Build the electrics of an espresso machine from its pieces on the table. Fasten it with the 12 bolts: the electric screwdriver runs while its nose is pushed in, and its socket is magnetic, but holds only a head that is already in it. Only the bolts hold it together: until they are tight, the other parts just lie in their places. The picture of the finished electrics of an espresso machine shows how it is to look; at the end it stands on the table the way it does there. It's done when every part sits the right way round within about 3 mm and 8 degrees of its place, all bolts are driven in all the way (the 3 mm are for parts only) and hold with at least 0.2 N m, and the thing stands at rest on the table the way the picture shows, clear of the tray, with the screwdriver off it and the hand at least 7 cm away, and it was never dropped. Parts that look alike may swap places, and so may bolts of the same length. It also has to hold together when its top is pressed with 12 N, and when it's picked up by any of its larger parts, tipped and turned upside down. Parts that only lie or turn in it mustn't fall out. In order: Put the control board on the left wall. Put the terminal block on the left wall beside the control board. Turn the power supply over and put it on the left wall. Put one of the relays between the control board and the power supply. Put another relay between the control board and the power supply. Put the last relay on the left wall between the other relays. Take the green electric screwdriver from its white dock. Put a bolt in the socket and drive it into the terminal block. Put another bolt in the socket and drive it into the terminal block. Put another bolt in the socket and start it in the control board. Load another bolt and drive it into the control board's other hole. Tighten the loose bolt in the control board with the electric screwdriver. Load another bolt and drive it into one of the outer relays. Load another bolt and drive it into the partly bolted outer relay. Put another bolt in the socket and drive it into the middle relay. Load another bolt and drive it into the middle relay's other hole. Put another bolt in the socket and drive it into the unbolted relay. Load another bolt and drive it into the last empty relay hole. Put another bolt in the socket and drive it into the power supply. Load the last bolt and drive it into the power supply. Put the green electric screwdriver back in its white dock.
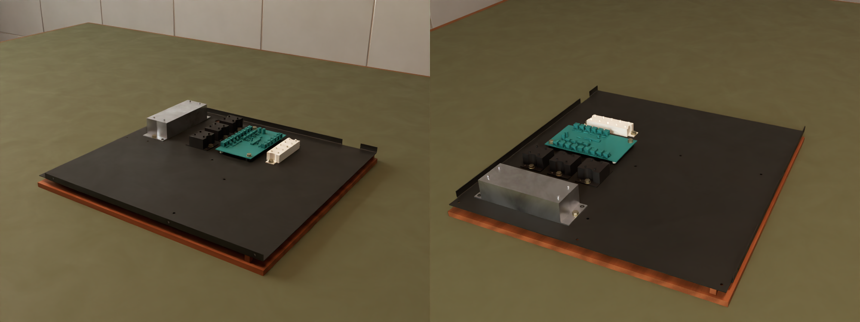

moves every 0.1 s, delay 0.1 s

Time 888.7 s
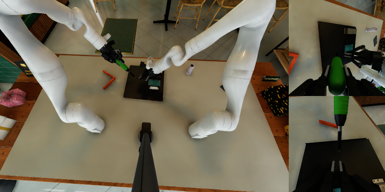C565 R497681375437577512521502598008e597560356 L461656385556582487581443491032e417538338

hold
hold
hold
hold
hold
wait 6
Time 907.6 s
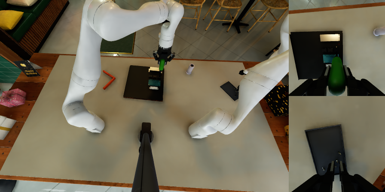C565 R681695354499600500593501536011e630556339 L531653383502600501599498486032e475552333

hold
hold
hold
hold
hold
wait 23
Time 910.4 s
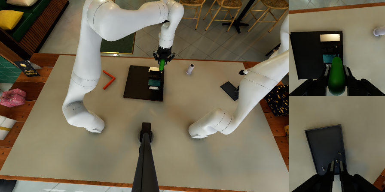C565 R681695354499600500593501536011e630556339 L531653383502600501599498486032e475552333

hold
hold
hold
hold
hold
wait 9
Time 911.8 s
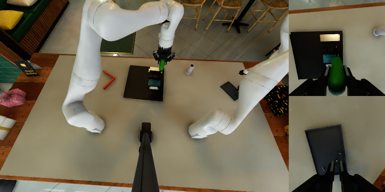C565 R681695354499600500593501536011e630556339 L531653383502600501599498486032e475552333

hold
hold
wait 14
L500500500
R500502500 L500501500
R499504500 L499504499
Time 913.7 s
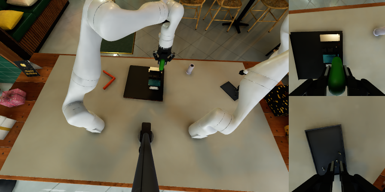C565 R681695354499600500593501536011e630556339 L531654383502600501599498486032e475552333

R499507499 L499507499
R500508500 L499509499
R500509500e501506506 L499508499
R499509501 L500507499
R499506501 L500504500
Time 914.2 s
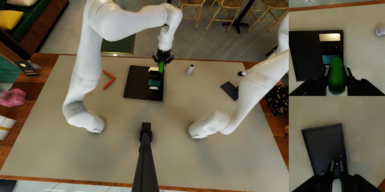C565 R680699354498600499593502536011e631558341 L531658383502600501599498486032e475552333

R500503501 L500502501
L500501501
R500501500500500500497 L499502501
R500501500 L499503500
R500501500500500500496 L500504500
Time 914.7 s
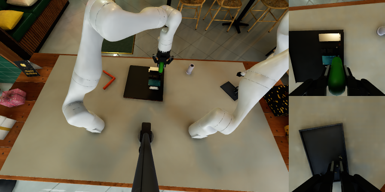C565 R680700354499600500593501536007e632560342 L530660383502600501599498486032e476553334

L500503500
hold
hold
R499501500 L500500500
R498501500
R497501500
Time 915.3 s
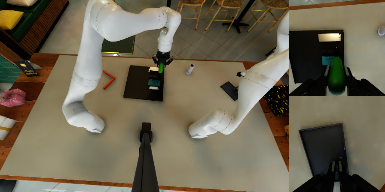C565 R680700354499600500593501536007e632560342 L530661383502600501599498486032e476553334

R494500501
R491499501
R489499502
R490499502
R490500503
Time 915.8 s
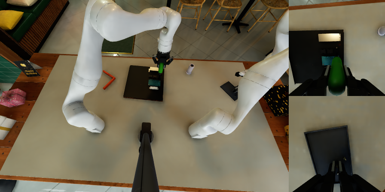C565 R677700354499600499593502536007e630558342 L530661383502600501599498486032e476553334

R492500501
R494500501
R497500501500500500504
hold
hold
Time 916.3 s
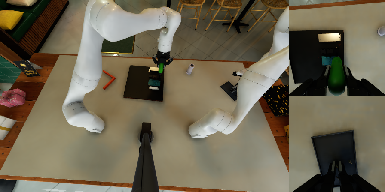C565 R673700355499600500593501536007e628557342 L530661383502600501599498486032e476553334

R500500500
R500500499
R501500497
R502499494
R503499492
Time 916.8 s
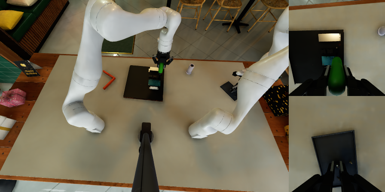C565 R673700355499600499593502536011e628557342 L530661383502600501599498486032e476553334

R503499493
R502500496
L500499500500500501500
hold
hold
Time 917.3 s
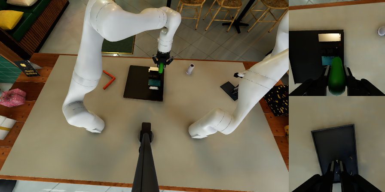C565 R674700352499600500593501536011e629557340 L530661383502600501599498486032e476553334

hold
hold
hold
hold
hold
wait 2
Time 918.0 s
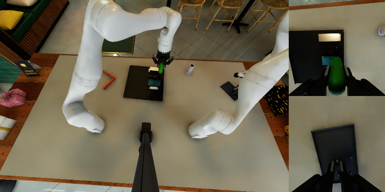C565 R674700352499600500593502536011e629557340 L531661383502600501599498486032e476553334

hold
hold
hold
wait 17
R500500500500498500500 L499500500
R501500500500495500500 L499502500
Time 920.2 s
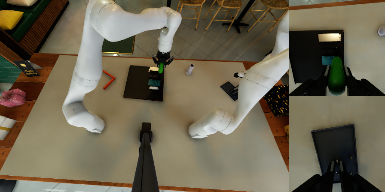C565 R674700352499600499593502536011e629557340 L531661383502600501599498486032e476553334

R502500500500490500500 L499504500
R502500501500486499500 L500506500
R501501501500488500500 L500507500
R501502500500491500500
L499506499
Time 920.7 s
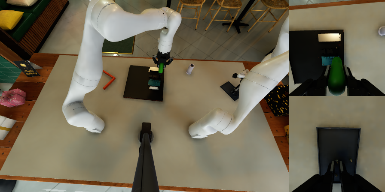C565 R675700352499600499585501553011e631556339 L531662383502600501599499486032e476553334

hold
hold
R500501500500500500495 L499506500
R500501500500500500495
R500501500500500500495
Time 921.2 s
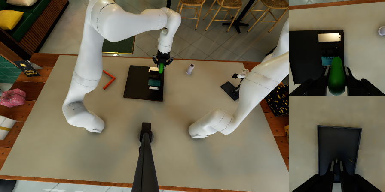C565 R675700352499600499583501555004e631556338 L531662383502600501599498486032e476553334

L499506500
hold
hold
hold
hold
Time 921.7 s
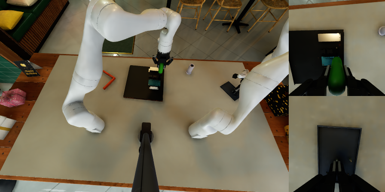C565 R675700352499600499583501555003e631556338 L531662383502600501599498486032e476553334

hold
hold
hold
hold
hold
